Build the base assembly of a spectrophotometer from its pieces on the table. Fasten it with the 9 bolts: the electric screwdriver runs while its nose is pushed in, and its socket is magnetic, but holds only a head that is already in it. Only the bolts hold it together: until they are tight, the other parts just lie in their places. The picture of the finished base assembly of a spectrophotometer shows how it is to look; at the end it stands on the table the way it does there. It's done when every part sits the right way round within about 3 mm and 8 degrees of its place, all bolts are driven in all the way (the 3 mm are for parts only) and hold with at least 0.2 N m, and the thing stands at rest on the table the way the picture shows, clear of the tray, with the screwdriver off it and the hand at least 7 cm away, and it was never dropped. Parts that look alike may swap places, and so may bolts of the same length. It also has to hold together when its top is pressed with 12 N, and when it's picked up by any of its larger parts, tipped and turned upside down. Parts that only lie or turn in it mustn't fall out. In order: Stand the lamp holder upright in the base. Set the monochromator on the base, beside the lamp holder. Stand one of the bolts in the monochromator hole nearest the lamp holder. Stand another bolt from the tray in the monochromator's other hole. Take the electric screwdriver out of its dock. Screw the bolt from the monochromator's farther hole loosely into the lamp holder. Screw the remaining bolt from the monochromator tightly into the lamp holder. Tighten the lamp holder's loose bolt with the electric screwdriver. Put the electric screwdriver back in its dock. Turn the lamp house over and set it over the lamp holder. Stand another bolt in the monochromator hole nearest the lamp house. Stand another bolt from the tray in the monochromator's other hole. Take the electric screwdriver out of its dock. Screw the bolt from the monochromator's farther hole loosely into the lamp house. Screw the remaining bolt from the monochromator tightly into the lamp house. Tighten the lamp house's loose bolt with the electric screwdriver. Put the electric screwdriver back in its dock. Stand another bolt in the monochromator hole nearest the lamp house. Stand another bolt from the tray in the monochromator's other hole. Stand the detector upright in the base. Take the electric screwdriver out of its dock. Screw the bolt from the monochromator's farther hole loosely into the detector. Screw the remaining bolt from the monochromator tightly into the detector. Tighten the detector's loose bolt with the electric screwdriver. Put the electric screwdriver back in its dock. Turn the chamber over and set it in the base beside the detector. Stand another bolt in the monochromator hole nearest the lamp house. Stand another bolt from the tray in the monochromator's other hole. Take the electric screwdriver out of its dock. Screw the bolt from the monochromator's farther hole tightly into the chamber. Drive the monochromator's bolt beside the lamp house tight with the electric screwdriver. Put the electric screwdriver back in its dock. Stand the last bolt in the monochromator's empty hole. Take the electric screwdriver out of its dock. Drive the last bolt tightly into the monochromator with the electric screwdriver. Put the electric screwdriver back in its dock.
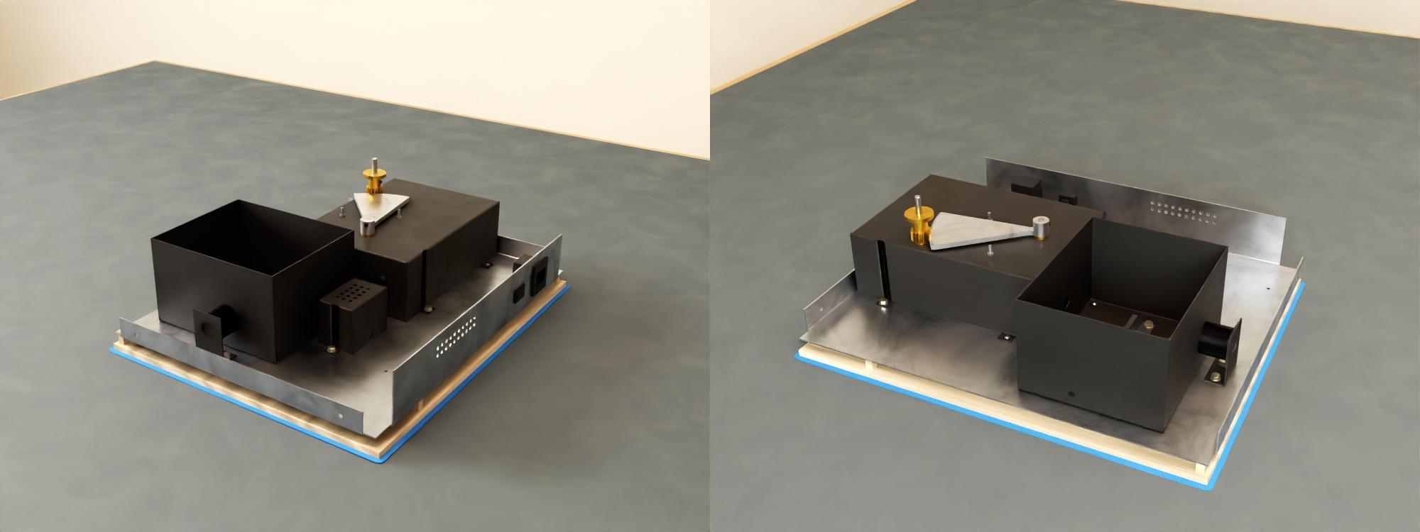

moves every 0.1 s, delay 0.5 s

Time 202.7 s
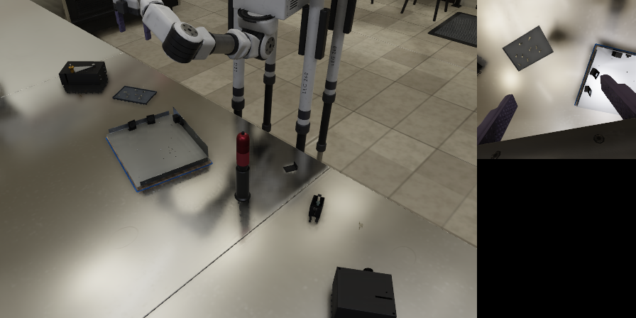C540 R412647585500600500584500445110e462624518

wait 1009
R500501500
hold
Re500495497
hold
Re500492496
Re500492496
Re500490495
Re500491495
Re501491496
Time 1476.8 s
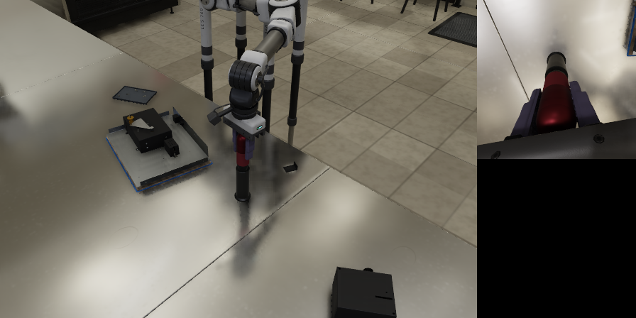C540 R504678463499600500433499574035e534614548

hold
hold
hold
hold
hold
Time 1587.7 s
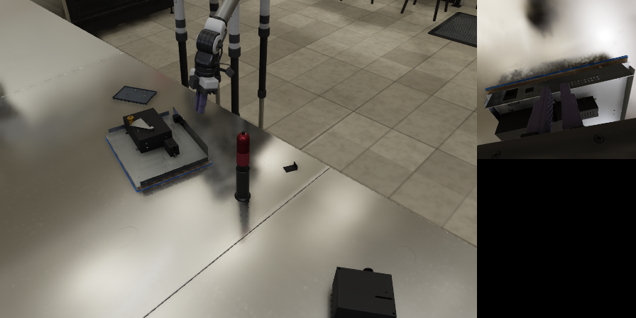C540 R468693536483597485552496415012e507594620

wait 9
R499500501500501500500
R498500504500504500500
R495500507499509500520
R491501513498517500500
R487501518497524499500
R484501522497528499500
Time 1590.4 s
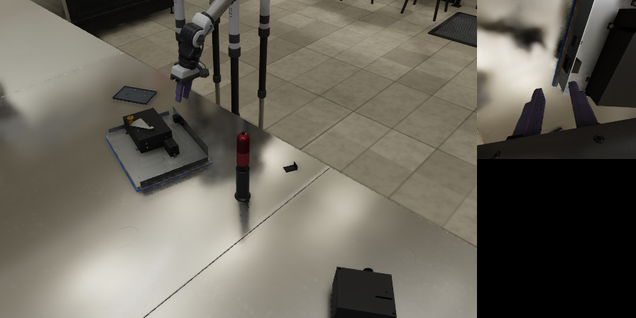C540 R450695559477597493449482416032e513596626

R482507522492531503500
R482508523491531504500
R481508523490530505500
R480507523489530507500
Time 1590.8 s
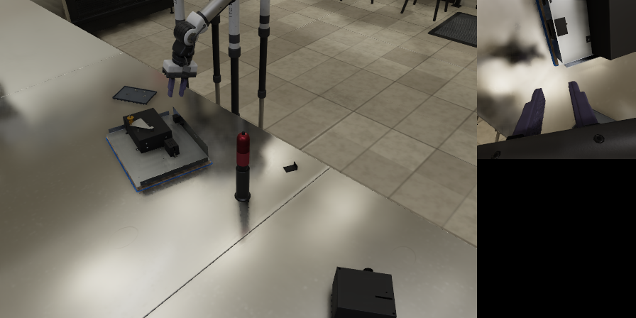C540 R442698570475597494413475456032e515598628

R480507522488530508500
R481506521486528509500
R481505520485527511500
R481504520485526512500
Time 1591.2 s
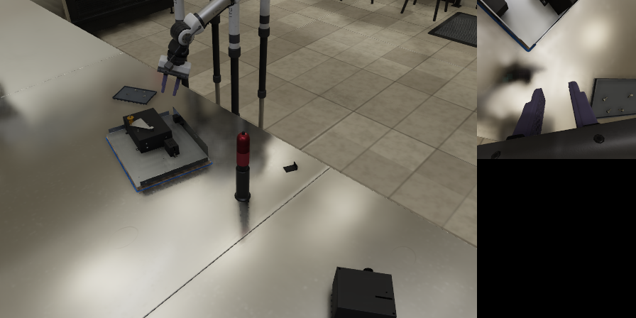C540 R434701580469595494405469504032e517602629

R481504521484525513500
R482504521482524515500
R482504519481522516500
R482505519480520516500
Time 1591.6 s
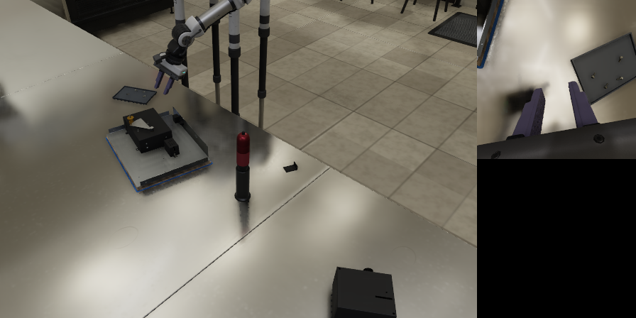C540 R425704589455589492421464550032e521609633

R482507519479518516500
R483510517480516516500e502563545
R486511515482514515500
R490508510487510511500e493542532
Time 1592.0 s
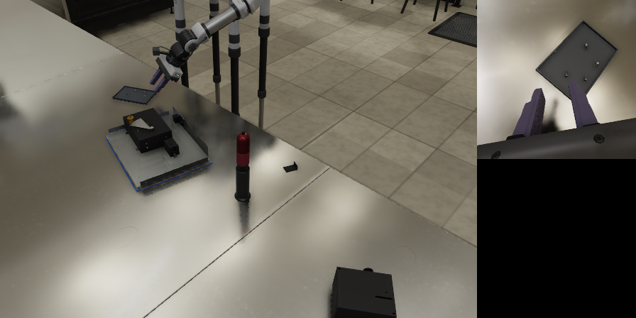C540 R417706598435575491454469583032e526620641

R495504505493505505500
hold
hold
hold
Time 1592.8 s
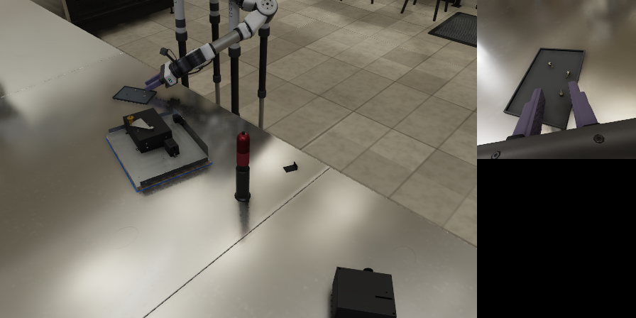C540 R407711608413548491489498599032e526654665

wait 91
R498501500500500500480
R497502500500501500500
R496503500500502500500
R495503500
R494503500500501500500
R496503500
R498503500
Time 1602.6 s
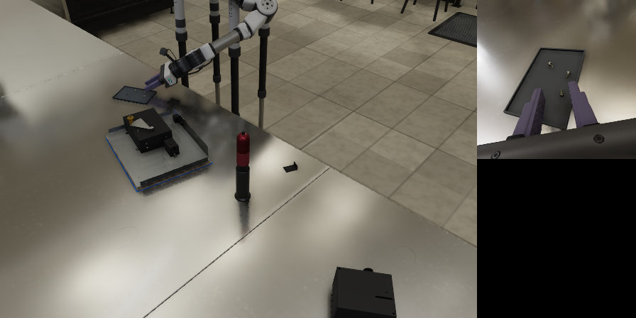C540 R407711608413548492489498599032e526654665

hold
hold
hold
hold
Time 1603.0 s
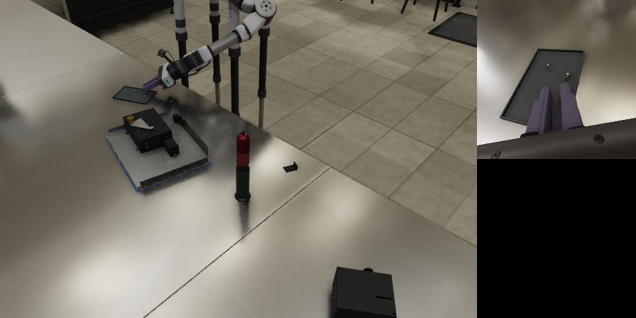C540 R405712608412548493491498600012e525655663

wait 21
R500498500
R500496500500500500520
R500495501
R500495501
R500495500
R501496500
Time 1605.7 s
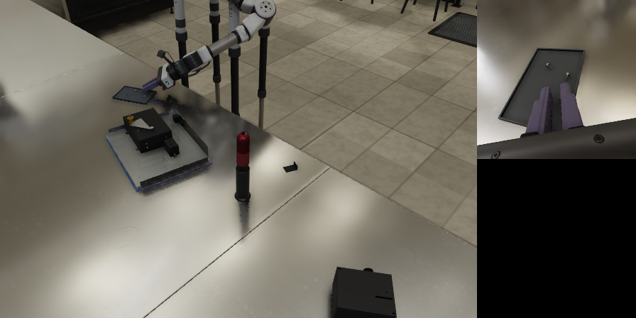C540 R404713608413548493491498600012e525656662

hold
hold
hold
hold
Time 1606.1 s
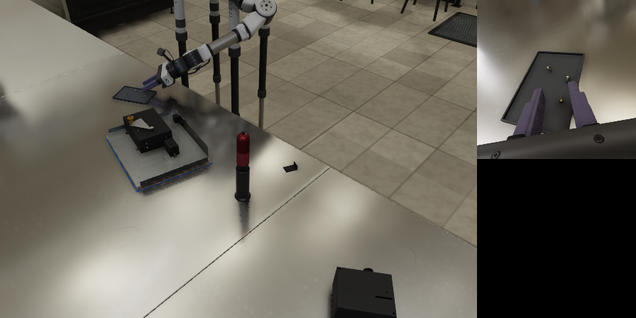C540 R404711608413548493491498600032e526654662

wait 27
Re501498497
Re502491491
Re502485486
Re502487490
R502500500499500501500e501498501
R505500501499500502500
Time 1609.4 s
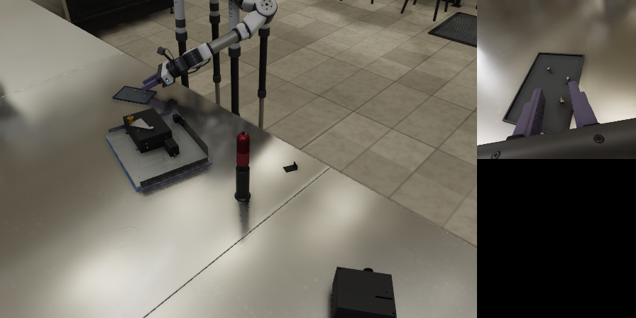C540 R405710608412548493491498600032e526654662

R506500501500500503500
R506500501
R506501501500500502500e501502509
R504501501
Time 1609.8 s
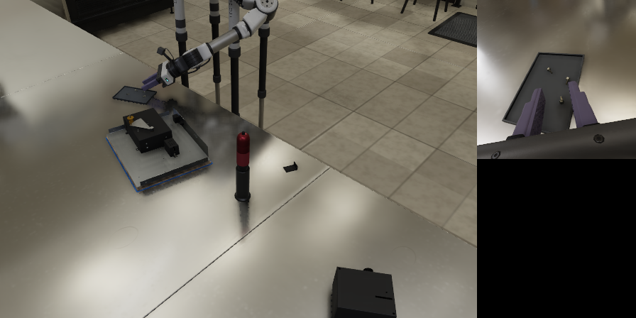C540 R405710608413548493491498600032e527649658

hold
hold
hold
R501500500
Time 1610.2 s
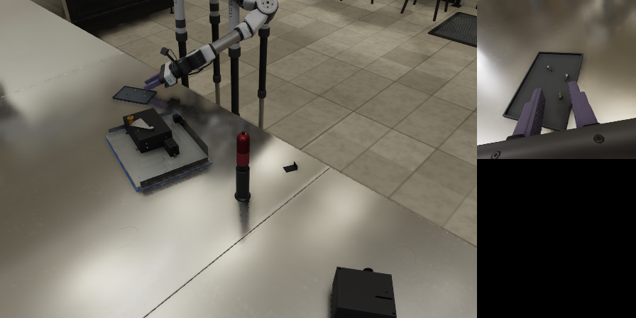C540 R407710609411545493492498600032e527652663

hold
R500500500
hold
hold
hold
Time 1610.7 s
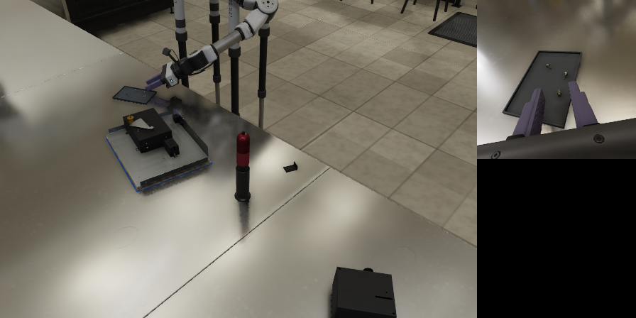C540 R408710609410544493491498600032e527652665

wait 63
R499501500500499500500
R497502499500499500480
R495503499500499500500
R494504499500499500500
R494505499500499500500
R495505498500499500500
R496504498
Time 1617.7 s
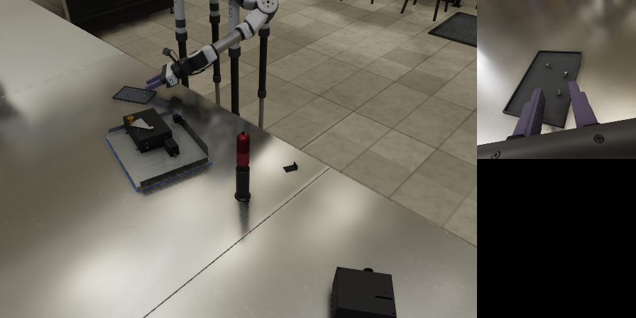C540 R408711609411544493491498600032e527652665

R497502499
hold
hold
hold
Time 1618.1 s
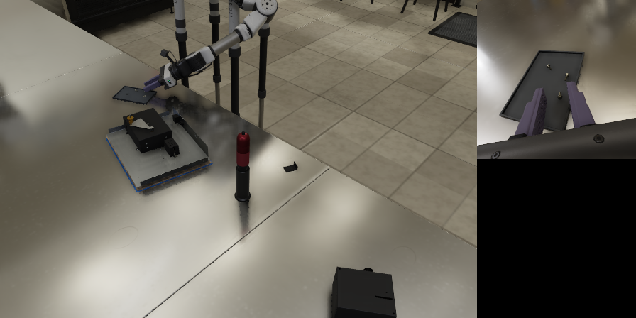C540 R406712608411544491490498599021e526653662

hold
hold
hold
hold
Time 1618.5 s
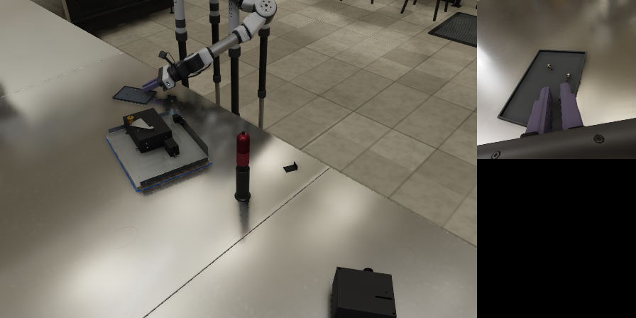C540 R404713608411544491489498599012e526654661

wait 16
R500499500
R500498500500500500520
R500496500
R500494500
R500494500
R500495500
hold
hold
hold
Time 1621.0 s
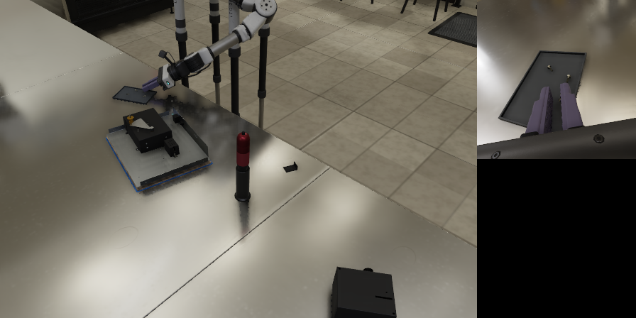C540 R404712608411544491489498599012e526653661

hold
hold
hold
hold
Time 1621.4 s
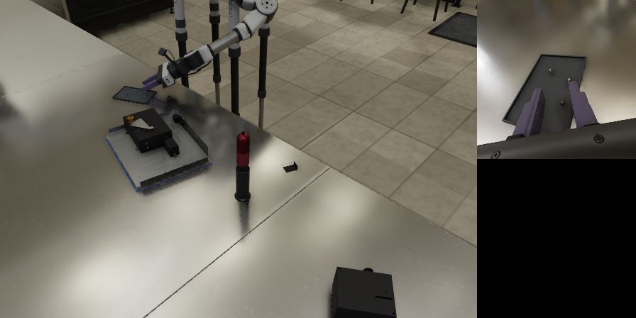C540 R404710608411544491489498599032e527651660

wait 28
R502500501
R503500501
R505500501
R506500501500501500500
R506501501
R505501501500501500500
R503501501
hold
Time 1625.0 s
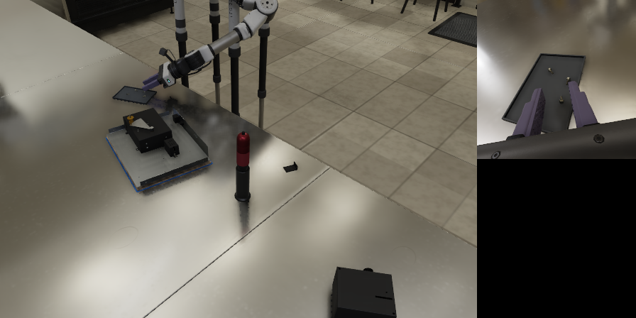C540 R405710608411544491489498599032e527651661

hold
hold
hold
hold
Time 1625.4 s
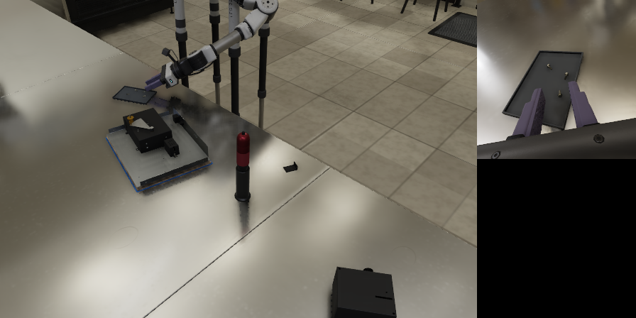C540 R407711609411544492490498600032e527652664

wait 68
R499500500
R498501499500501500480
R496503499
R494504499500502500500
R494504499
R495504499
R496504500
R498503500
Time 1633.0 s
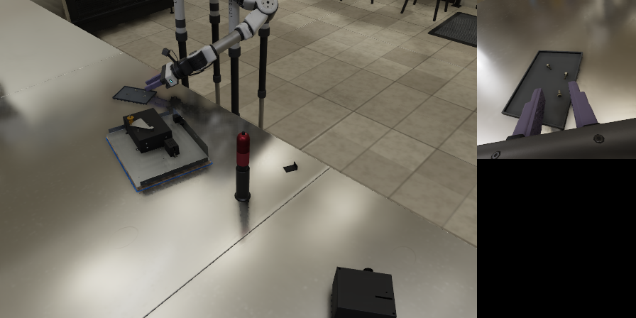C540 R407711609411544493491498600032e527652664

R499501500
hold
hold
hold
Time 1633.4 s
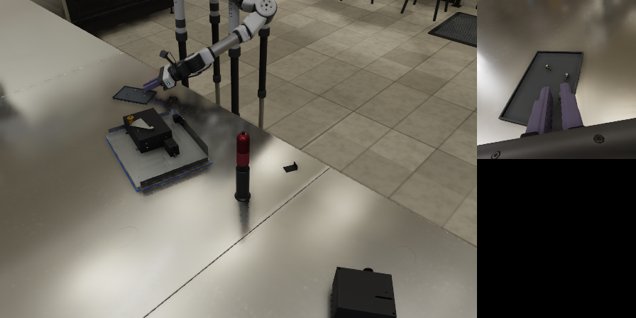C540 R405713608410544494493498600012e526654661

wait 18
R499500499
hold
R500500500
hold
hold
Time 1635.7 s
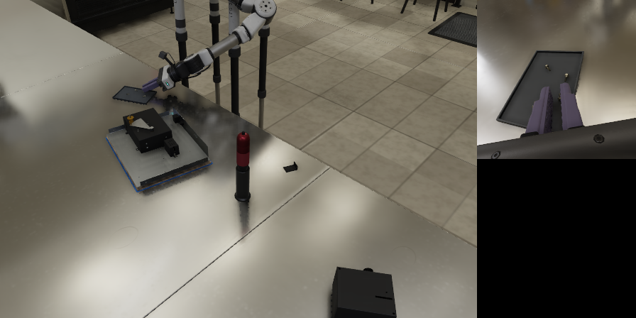C540 R404713608410544494493498600012e525654660

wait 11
R499500500
hold
hold
hold
hold
hold
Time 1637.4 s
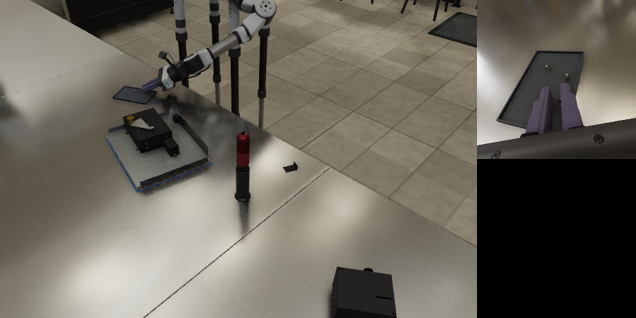C540 R404713608410544494493498600012e525654660

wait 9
R500501500
R500503500
R500505501
R500506500e501507500
R500505500
R500502500
R500500500
hold
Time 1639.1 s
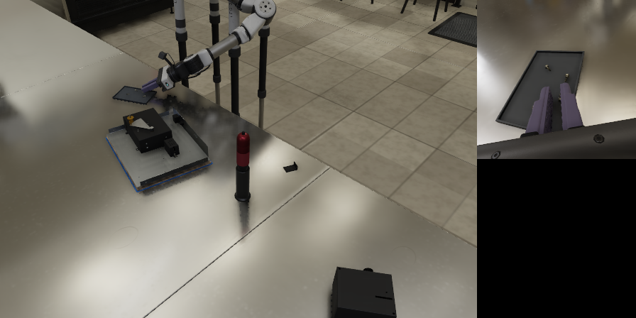C540 R404714608410544494493498600012e525655660

hold
hold
hold
hold
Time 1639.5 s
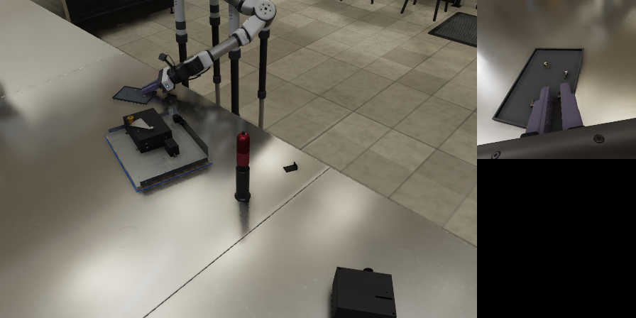C540 R404715608410544494493499600012e525657660

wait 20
R500500500500500500488
hold
hold
hold
hold
hold
hold
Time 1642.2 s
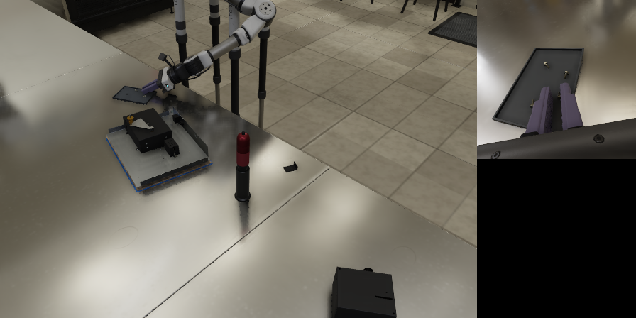C540 R404715608410544494493498600012e525656660

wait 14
R500498500
R500496500
R500494500
R500494500
R500494499
R500495499
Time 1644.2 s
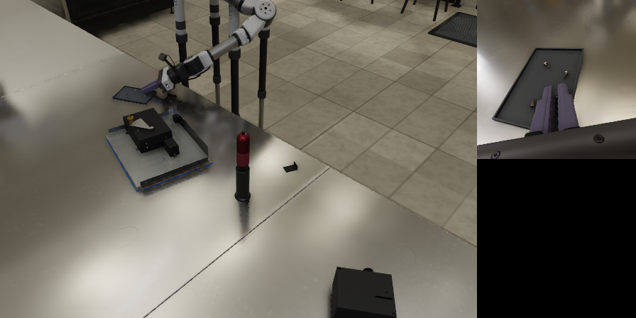C540 R404715608410544494493498600006e525656660

hold
hold
hold
hold
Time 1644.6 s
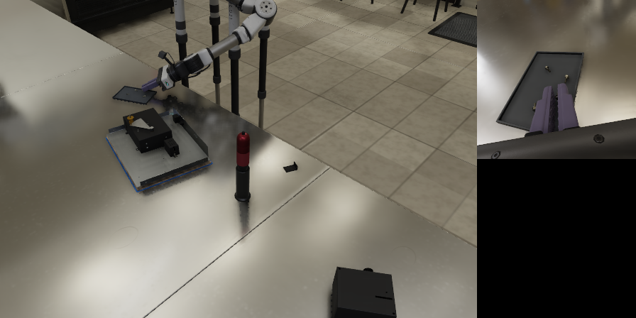C540 R404713608410544494493498600006e526655659

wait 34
R499499500
R499494500
R500488499
R501480496501500498500
R501474491502499494500
R500473482504498489500
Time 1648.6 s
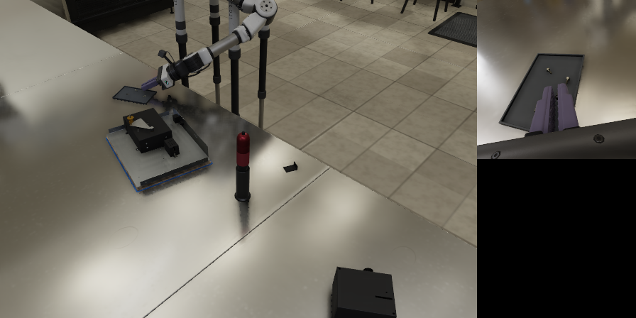C540 R404712608410544494493498600006e526654659

R499476473505498485500
R498480467506497481500
R497484463506496479500
R496487459506495478500
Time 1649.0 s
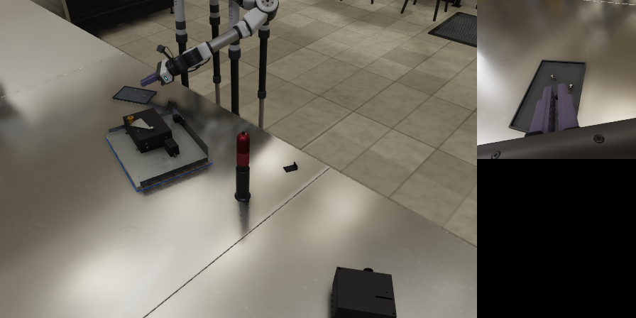C540 R404707607411545494493498600006e527648656

R497489457506494478500
R496490455506494478500e453466471
R496492455505494479500e462491474
R497497456504493479500e466505474
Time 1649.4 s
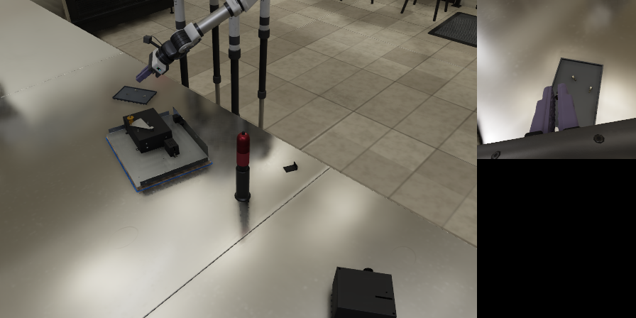C540 R404695594426567496487491599006e521615632

R498501456504493479500
R498503456504493479500e455507474
R498505456503493479500e453514476
R499509456502493479500
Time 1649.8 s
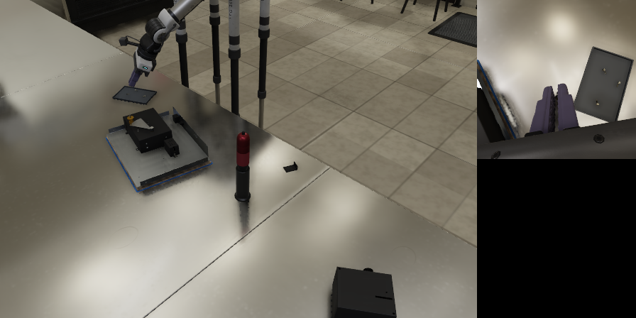C540 R402691576452588499476488596006e499590615

R499512456502493479500
R499517462501493481500
R499523469500495484500
R500528479500497488500
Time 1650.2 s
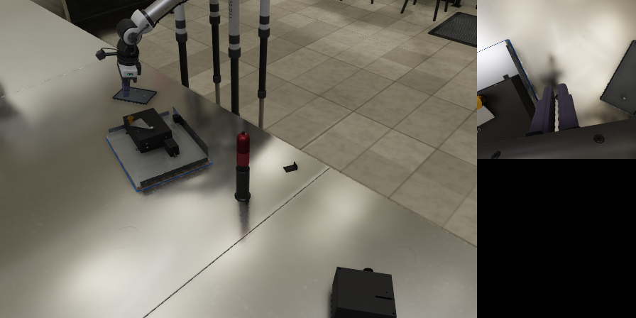C540 R401691556481598502462490592006e482593603

R501530488500498492500
R502526494
R501519499
R501510501
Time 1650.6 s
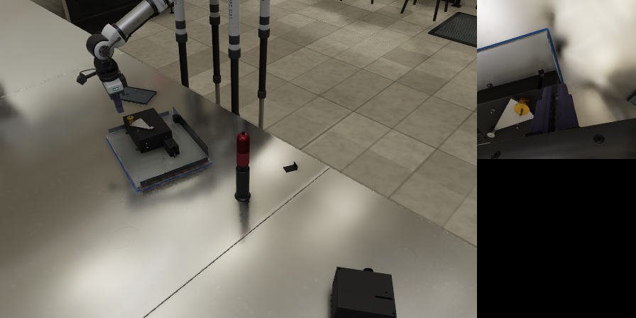C540 R400696539509599505451500587006e458601594

hold
hold
hold
hold
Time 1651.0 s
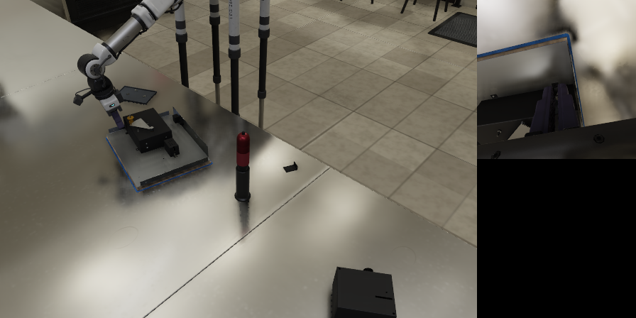C540 R400706534519598506449504586006e445612592

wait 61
R500501499
R501503499
R502505499
R503505499
R503505499
R503505500e505506500
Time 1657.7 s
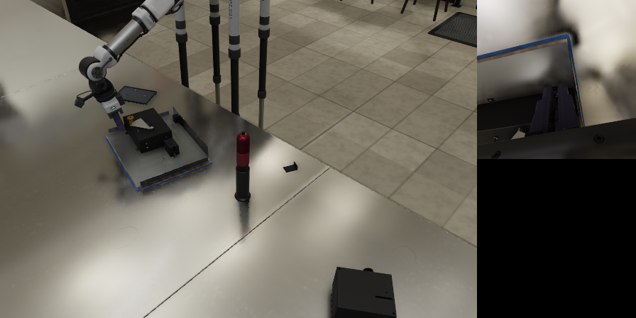C540 R400709534518598506449504586006e445613592

R502504500
R501502500e505505500
hold
R501500500499500500500
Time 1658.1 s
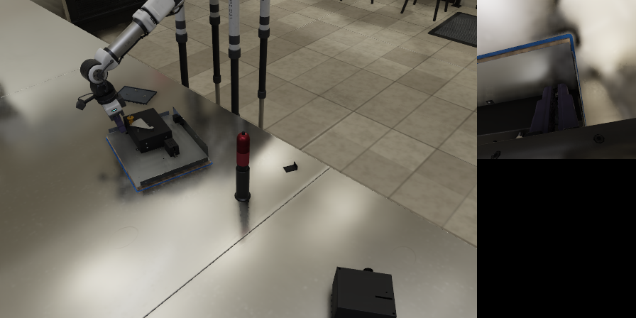C540 R401711534518598506449504586006e445614592

hold
hold
hold
hold
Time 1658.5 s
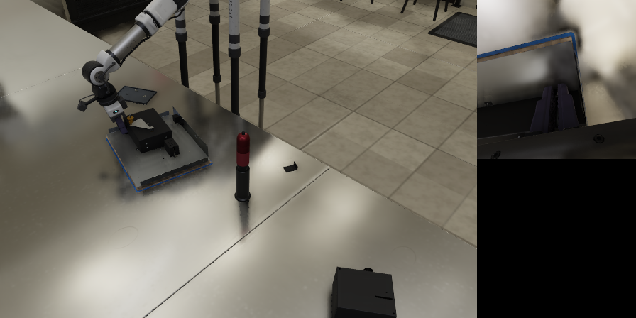C540 R402712534518598506449504586006e446617591

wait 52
R500502500
R500504500
R500505500
R500504500
hold
hold
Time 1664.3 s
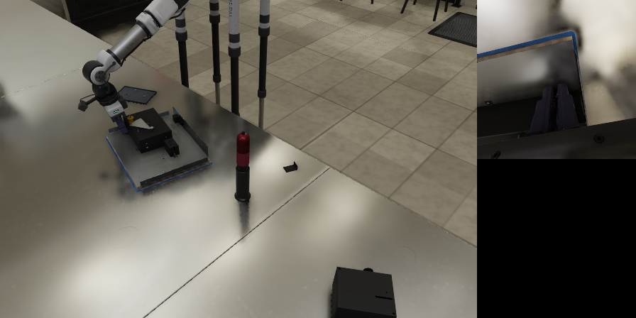C540 R402712534518598505449505586006e447617591

hold
hold
hold
hold
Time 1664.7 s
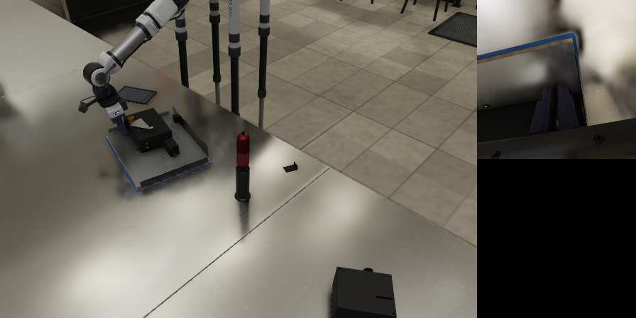C540 R402714534518598505449505586006e446618591

hold
hold
hold
hold
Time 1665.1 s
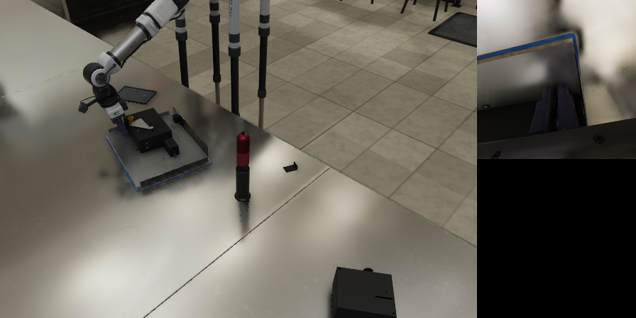C540 R402714534518598505449505586006e446618591

hold
hold
hold
hold
